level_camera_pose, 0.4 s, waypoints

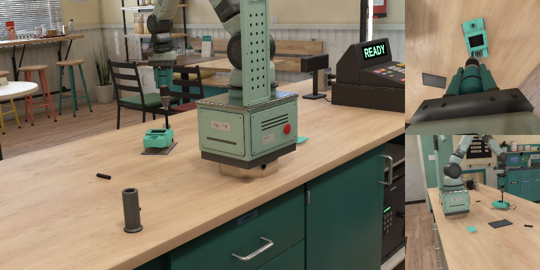R -158 316 1941, 0 100 0, -97 0 24, 36. Camera 552, -1 26 97, 100 5 0
R461579735500600500403500524036

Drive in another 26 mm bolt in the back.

R461580735499600500403500524000
